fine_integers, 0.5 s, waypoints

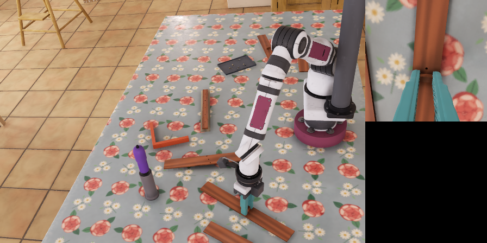R 213 368 17, 6 -3 -100, -50 -87 0, 18. Camera 111 1071 959, 26 -73 -64, -97 -22 -14
21320,36751,1704,30173,-8020,1091,1756

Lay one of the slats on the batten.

21441,36565,4376,30076,-8281,1081,0
